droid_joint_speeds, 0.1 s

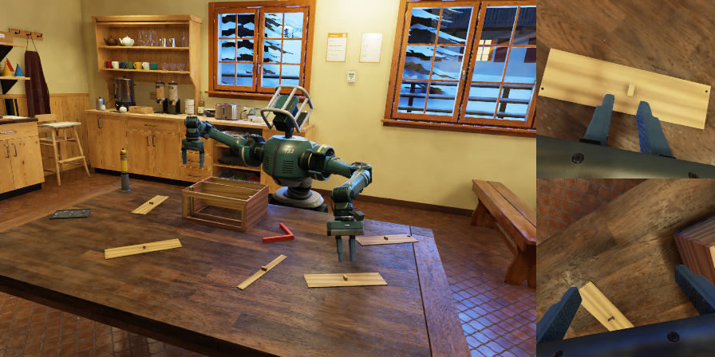R joints 147 70 -125 109 -67 103 -144, 372 -360 953, -1 1 -100, 0 100 1, 110. L joints 99 55 -103 53 -99 68 41, 610 568 827, 33 29 -90, 65 -76 0, 28. Torso joints 221. Base. Camera 1615 884 1369, -81 -51 -27, -54 84 5

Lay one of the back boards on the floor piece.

[-0.03, -0.02, -0.01, -0.04, -0.01, -0.02, -0.03, 0.00, -0.02, -0.05, 0.00, -0.06, 0.01, 0.00, -0.01, 0.75, 0.000, -0.004, 0.002, -0.01]
